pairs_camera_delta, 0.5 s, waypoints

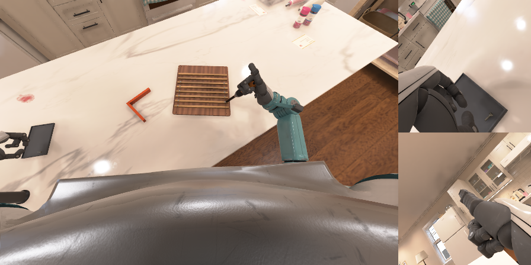R 113 -133 420, -93 28 -23, -27 -96 -6, 0, tips 65 96 79, 22 38 59, 5 35 57. L -679 63 521, 0 37 93, -3 93 -37, 2, tips 18 -34 106, 18 -60 108, 6 -43 74. Base. Head -4 68. Camera 549, 0 -37 -93

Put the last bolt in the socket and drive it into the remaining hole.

R: position x=+1 y=-9 z=-30 rotation rx=+0.0 ry=-0.1 rz=-0.1 thumb thumb_x=-1 thumb_y=+0 thumb_z=+0 index index_x=+0 index_y=+2 index_z=-1 middle middle_x=+0 middle_y=+3 middle_z=-2 | L: position x=+0 y=+0 z=+0 grip=-1 thumb thumb_x=+0 thumb_y=+0 thumb_z=+0 index index_x=+0 index_y=+0 index_z=+0 middle middle_x=+0 middle_y=+0 middle_z=+0 | base forward=+0 left=+0 turn_left=+0.0
